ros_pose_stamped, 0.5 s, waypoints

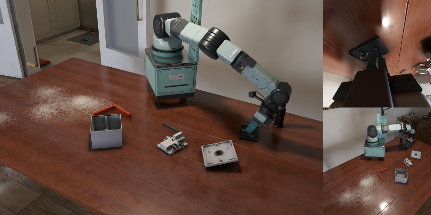R -247 449 43, 28 -33 -90, 77 64 0, 11. Camera 419 1519 820, -21 -85 -49, -97 24 1
pose: {position: {x: -0.2466, y: 0.4490, z: 0.0426}, orientation: {x: 0.412, y: 0.884, z: -0.092, w: 0.200}}
gripper: {position: 0.0107}

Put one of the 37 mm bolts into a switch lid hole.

pose: {position: {x: -0.2422, y: 0.4449, z: 0.0181}, orientation: {x: 0.414, y: 0.883, z: -0.092, w: 0.200}}
